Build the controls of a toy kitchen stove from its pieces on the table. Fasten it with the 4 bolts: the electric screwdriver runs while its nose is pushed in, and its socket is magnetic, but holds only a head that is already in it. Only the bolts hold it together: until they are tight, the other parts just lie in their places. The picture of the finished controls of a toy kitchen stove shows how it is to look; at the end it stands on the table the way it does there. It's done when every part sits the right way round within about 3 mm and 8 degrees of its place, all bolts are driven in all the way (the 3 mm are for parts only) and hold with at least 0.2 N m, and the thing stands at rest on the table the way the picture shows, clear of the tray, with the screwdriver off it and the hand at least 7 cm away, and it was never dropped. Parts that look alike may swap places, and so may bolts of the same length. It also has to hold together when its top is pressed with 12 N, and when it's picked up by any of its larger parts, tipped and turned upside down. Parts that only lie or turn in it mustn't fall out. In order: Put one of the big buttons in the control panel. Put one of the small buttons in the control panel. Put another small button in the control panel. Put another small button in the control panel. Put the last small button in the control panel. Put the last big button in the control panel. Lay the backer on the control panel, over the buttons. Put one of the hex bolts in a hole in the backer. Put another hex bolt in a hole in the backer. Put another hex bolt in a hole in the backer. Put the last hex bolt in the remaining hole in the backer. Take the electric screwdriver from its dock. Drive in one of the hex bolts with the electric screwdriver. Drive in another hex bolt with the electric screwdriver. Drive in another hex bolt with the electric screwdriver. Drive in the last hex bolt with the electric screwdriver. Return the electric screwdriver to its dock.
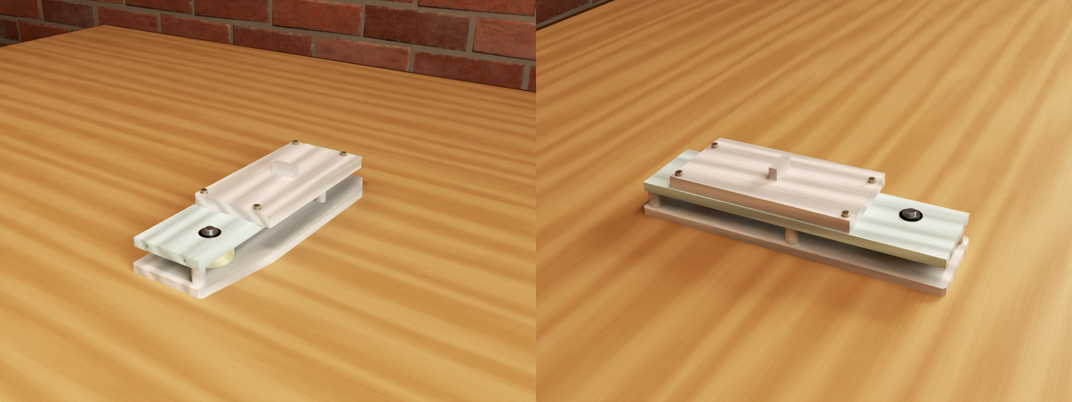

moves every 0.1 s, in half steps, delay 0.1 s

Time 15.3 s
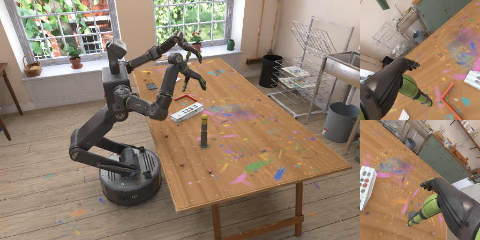C532 R516658591500600500596500527096t515488623i521606624m504606625r487607622l472604602e466669547 L520663707500600500404500473096t515512623i521394624m504394625r487393622l472396602e447656743

R498498502 L498498502
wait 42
Re493494493
L496500501e501494508
R496498501
Le501490510
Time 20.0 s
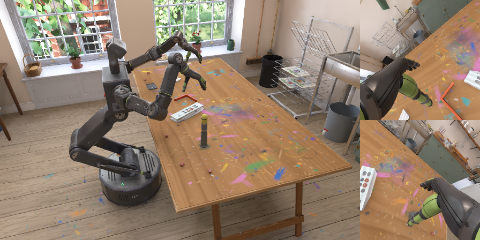C532 R516658591500600500596500527096t515488623i521606624m504606625r487607622l472604602e464668546 L520663707500600500404500473096t515512623i521394624m504394625r487393622l472396602e447655743

hold
Re487488488 Le501486510
Re484484486 Le500488512
Re480476481 Le500484512
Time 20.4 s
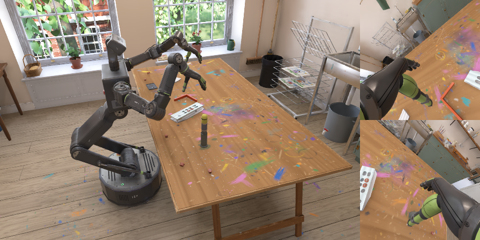C532 R516658591500600500596500527096t515488623i521606624m504606625r487607622l472604602e462666544 L520663707500600500404500473096t515512623i521394624m504394625r487393622l472396602e447654745

Re478476481 Le499486510
Re476474481 L498500502e499486510
Re476472481 Le499484510
Re474468480 Le497482510
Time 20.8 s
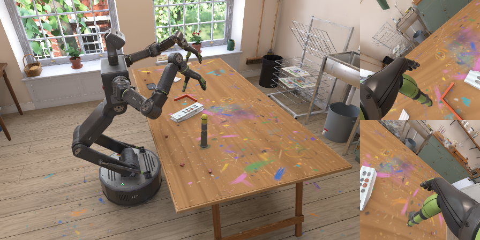C532 R516658591500600500596500527096t515488623i521606624m504606625r487607622l472604602e457660540 L520663707500600500404500473096t515512623i521394624m504394625r487393622l472396602e446650748

Re474464482 Le497482510
Re474462482 Le497482508
Re474460482 Le497482508
Re474460484 Le497482508
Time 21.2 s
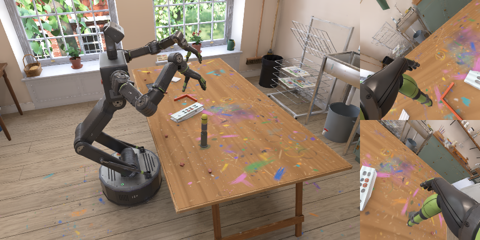C532 R516658591500600500596500527096t515488623i521606624m504606625r487607622l472604602e452652536 L520663707500600500404500473096t515512623i521394624m504394625r487393622l472396602e445646750

Re476460487 Le495482505
Re478458487 Le495482505
Re479460489 Le496482503
Re483462492 Le496482503
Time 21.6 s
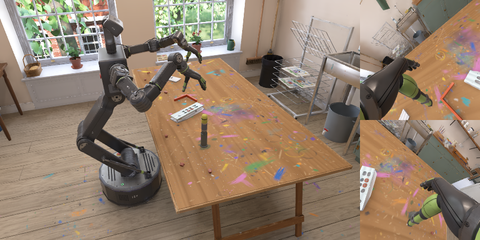C532 R516658591500600500596500527096t515488623i521606624m504606625r487607622l472604602e447643533 L520663707500600500404500473096t515512623i521394624m504394625r487393622l472396602e444642751

Re485464492
Re487466492
Re491470495
Re492474497 L498494502
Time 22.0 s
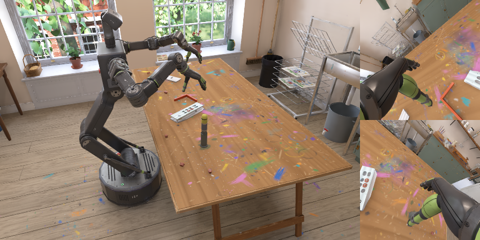C532 R516658591500600500596500527096t515488623i521606624m504606625r487607622l472604602e443635531 L520663707500600500404500473096t515512623i521394624m504394625r487393622l472396602e443639752

R498494502e494478497
hold
Re496488499
hold
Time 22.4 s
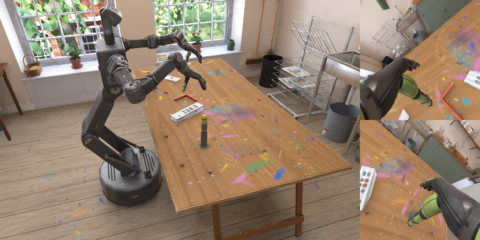C532 R516658591500600500596500527096t515488623i521606624m504606625r487607622l472604602e442630530 L520663707500600500404500473096t515512623i521394624m504394625r487393622l472396602e443636753

hold
hold
hold
hold
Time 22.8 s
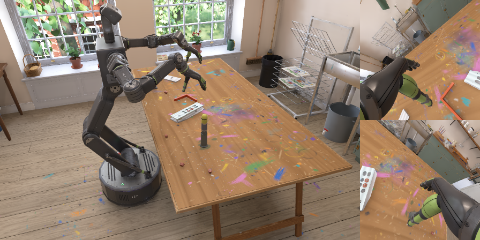C532 R516658591500600500596500527096t515488623i521606624m504606625r487607622l472604602e441629530 L520663707500600500404500473096t515512623i521394624m504394625r487393622l472396602e442635753

hold
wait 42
Li499500500m500508500r500502501
Li497500500m500530494r500525500l501510505
Li495500500m501553474r501555484l504540505
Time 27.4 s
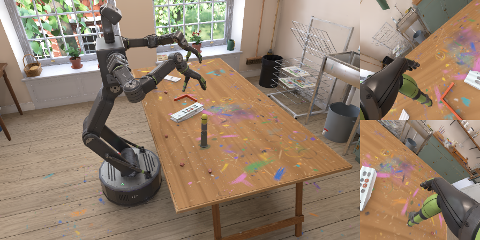C532 R516658591500600500596500527096t515488623i521606624m504606625r487607622l472604602e442629530 L520663707500600500404500473096t515512623i521394624m504396625r487393622l472396602e442635753

Li495500500m502551454r502559458l507562483
Lm502529458r502537446l506551456
Lm501509476r501512463l503523457
Lm500501492r501501485l500502474
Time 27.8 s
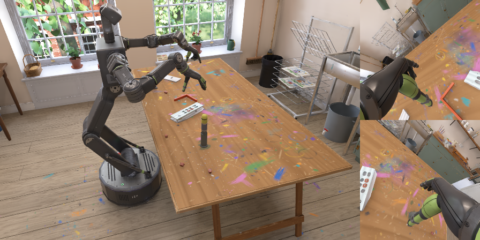C532 R516658591500600500596500527096t515488623i521606624m504606625r487607622l472604602e442629530 L520663707500600500404500473072t515512623i515395624m506455583r489459582l478459586e442635753

Lr500499497l500500494
Lm500500499r500500498l501500498
Lr500500499l501500498
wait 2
L488502502500498500500
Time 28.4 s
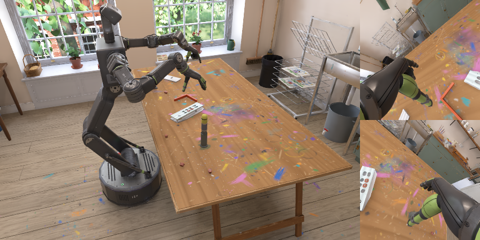C532 R516658591500600500596500527096t515488623i521606624m504606625r487607622l472604602e442629530 L520663707500600500404500473072t515512623i515395624m506456575r490460566l479461560e442635753

L469510504498494498500
L447522507498488498500
R496496501 L428534511496484497500
L417544515496484497500t500489501i500516500
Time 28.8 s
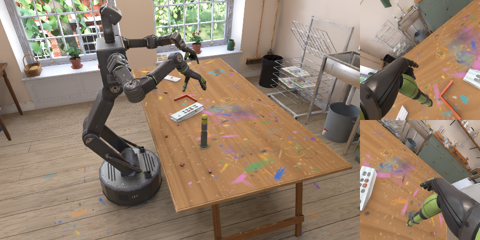C532 R516658591500600500596500527096t515488623i521606624m504606625r487607622l472604602e442629530 L514665708501600500405501469072t515512623i515395624m506456575r490460566l479461560e440638756

L415552519496482499500i500517498
L415558521498482500500t500487501i500515495
L416560523498482500500t500490497i501514484
L418562526498482498500t500489490i501512486e443532535
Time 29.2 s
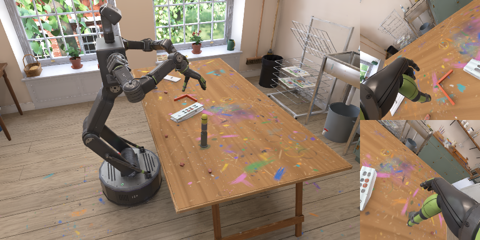C532 R516658591500600500596500527096t515488623i521606624m504606625r487607622l472604602e441629530 L497676711503600497410502457052t515501624i515412622m506456575r490460566l479461560e429646764

L421564530496482497500t500487483i501509490
L425566533496482497500i501508497
L429568537498482498500t501489491i501506499
L435572538498482498500t500498499i500502499
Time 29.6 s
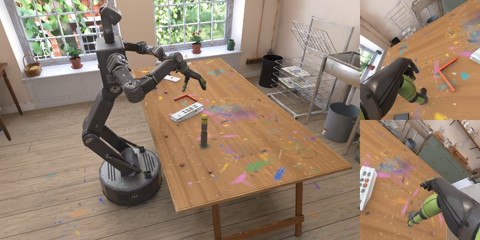C532 R516658591500600500596500527096t515488623i521606624m504606625r487607622l472604602e442629530 L480690717506600495417502445029t516485609i516427608m506456575r490460566l479461560e416653771

L440576539496480497500t501494498i501506498m500500498r500500498l500499498
L448580540498480498500t501489497i502512496m500500497r500500497l500500497e441516517
L454582542498478498500t501486495i502514495m500500497r500500497l501500497
L466584542498480498500t501489496i501508497m500500497r500500497l501500497
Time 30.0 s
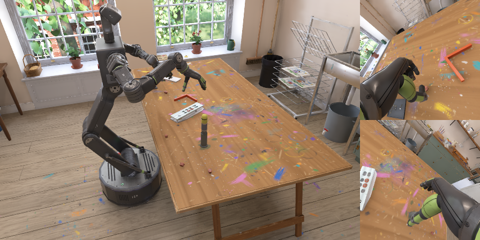C532 R516658591500600500596500527096t515488623i521606624m504606625r487607622l472604602e442630530 L468707726509600495426503433016t516477606i518435605m506456573r490460564l479461558e401658775

L479584540499482496500t500504502i498490504m500500502r500500502l500500502
L488576531499484496500m500500502r500500502
L495560520498490498500
L499544508500494498500t500503501m500500502r500500502e503512492
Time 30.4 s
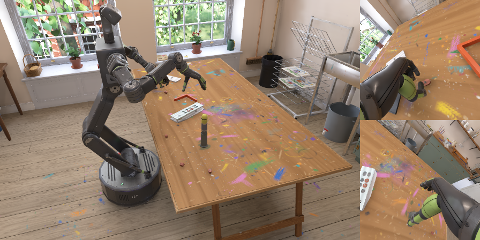C532 R516658591500600500596500527096t515488623i521606624m504606625r487607622l472604602e442630530 L463725734511599495436504424013t517473605i517433607m506457572r490460564l479461558e393663775

L499530504
L500516502500500500500
hold
L498500500
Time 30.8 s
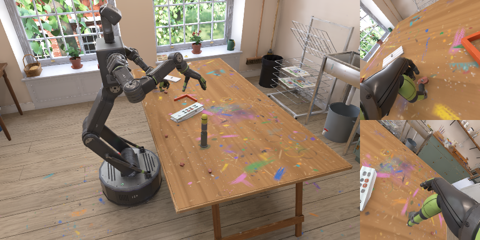C532 R516658591500600500596500527096t515488623i521606624m504606625r487607622l472604602e442630530 L463732735512599495438504422017t517475606i517430608m506457574r490460566l479461559e393665774

hold
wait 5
L500500500500502500500
L502504500500510500500
L502506500500516500500
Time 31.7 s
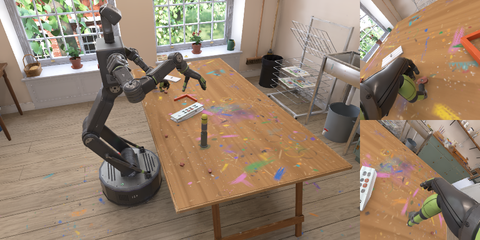C532 R516658591500600500596500527096t515488623i521606624m504606625r487607622l472604602e442630530 L464733735512599495436503423017t517475606i517430608m506457574r490460566l479461559e393665774

L500508502500512500500
L498510502
L498510500
L498506500
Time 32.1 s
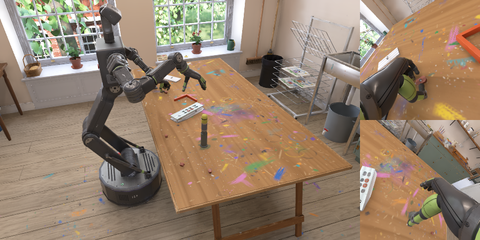C532 R516658591500600500596500527096t515488623i521606624m504606625r487607622l472604602e442630530 L464735735511599494431503428017t517475606i517430608m506457574r490460566l479461559e392664774

L498502500
L498500502
hold
Lt501495500i501505500
hold
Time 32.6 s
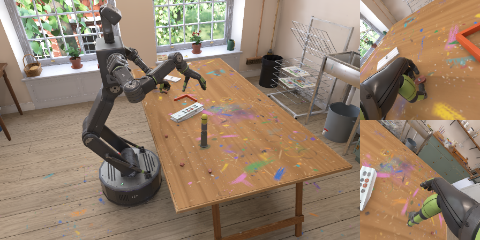C532 R516658591500600500596500527096t515488623i521606624m504606625r487607622l472604602e442630530 L464736735511599494431503428017t517475606i517430608m506457574r490460566l479461559e392665774

Lt500496500i500505500
Li500505500
Lt500499500i501505500
Lt500498500i501505500
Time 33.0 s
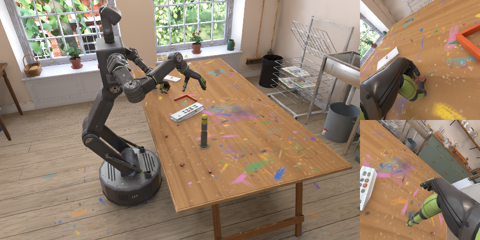C532 R516658591500600500596500527096t515488623i521606624m504606625r487607622l472604602e442630530 L464736735511599494431503428009t517471606i518436608m506457574r490460566l479461559e392665774

Lt500497500i500505500
Lt500499500i500501500
Lt501496498i501504497m500500499r500500499l500500499
Lt501492496i502508495m500500497r500500497l501500497
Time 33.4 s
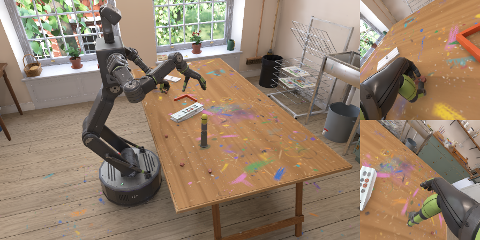C532 R516658591500600500596500527096t515488623i521606624m504606625r487607622l472604602e442630530 L464736735511599494431503428007t517470607i518440609m506457574r490460566l479461559e392664774

Lt501490495i502511494
Lm500500497r500500497l501499497
Lt501489494i502512494m500500497r500500497l501500497
Lm500500497r500500497l500500498
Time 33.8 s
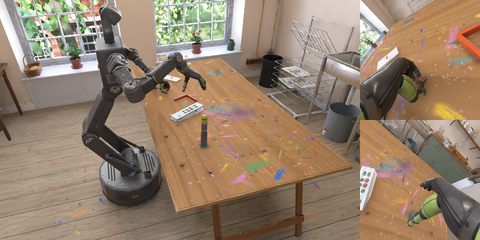C532 R516658591500600500596500527096t515488623i521606624m504606625r487607622l472604602e442630530 L464736735511599494431503428006t518469607i519439608m506457571r490460563l479461556e392664774

Lm500500497r500500497l500500498
Lm500500497r500500497l500500498
Lm500500497l500499498
Lm500500497r500499498
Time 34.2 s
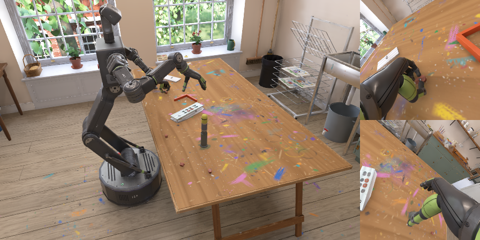C532 R516658591500600500596500527096t515488623i521606624m504606625r487607622l472604602e442630530 L464736735511599494431503428006t518469607i519439608m506457567r490460559l479461553e392664774

Lm500500497l500499499
Lm500499498l500499499
Lr499499499
L498498500m500499499l500499499
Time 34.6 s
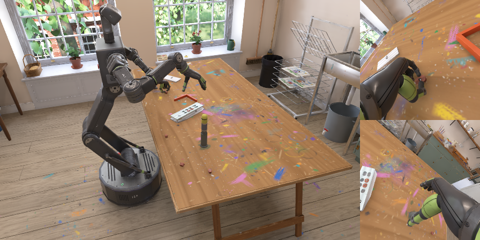C532 R516658591500600500596500527096t515488623i521606624m504606625r487607622l472604602e442630530 L464736735511599494431503428006t518469607i519439608m506456563r490459557l478459552e392664774

L500486498500502500500r500499499
L503472494500504500500r500498499
L508462487500514500500
L515460480502524500500
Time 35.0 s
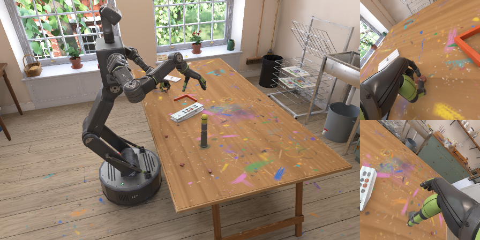C532 R516658591500600500596500527096t515488623i521606624m504606625r487607622l472604602e442630530 L465732734511599494429503429007t518469607i519439609m506455563r490458556l478458551e393664775

L526460469502530500500
L534466458502534502500
L539470451502538500500e539490495
Re498494500 L541474447502538500500
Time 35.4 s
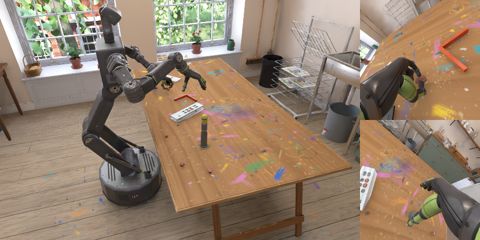C532 R516658591500600500596500527096t515488623i521606624m504606625r487607622l472604602e442630530 L471725726508599493415504448007t519469607i519439609m506455563r490457556l478458551e396661775

L544478445500536500500
L546480443500536500500
L546484440502538500500
L547484438502538500500
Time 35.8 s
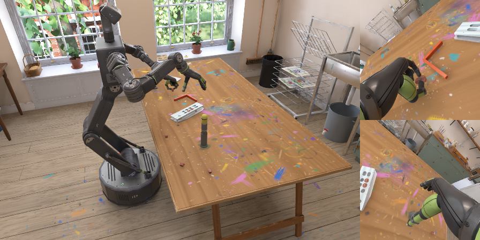C532 R516658591500600500596500527096t515488623i521606624m504606625r487607622l472604602e441629530 L481720714506600492404504474007t519469607i519439609m506455563r490457556l478458551e406659772

L549486438502536500500
L549488438502536500500
L549488438502538498500e560490470
Re502502500 L550490438500538498500
